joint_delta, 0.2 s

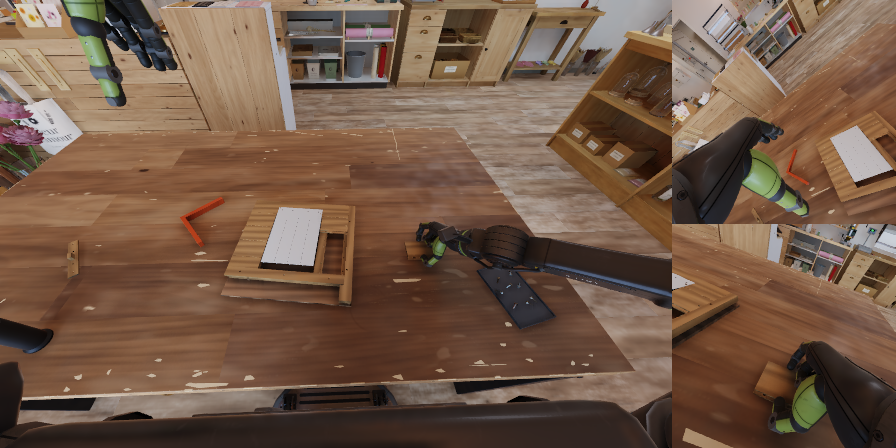R joints 73 75 -101 121 -141 35 -99, 435 -244 3, 1 36 -93, 100 -4 0, 27, tips 17 19 107, 16 78 108, 6 44 64, -10 41 57, -21 41 52. L joints 114 46 -57 103 86 -115 53, 419 218 437, 0 0 -100, -100 0 0, 96, tips 15 12 123, 21 -106 124, 4 -106 125, -13 -107 122, -28 -104 102. Torso joints 326. Base. Head -2 50. Camera 98 -4 531, 64 -2 -77, -4 -100 0

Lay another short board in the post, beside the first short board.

R539517512524563528460485t500506498i501493498m500500499r500501498l500500500 L500500500501500500500500 B500500500 E500500
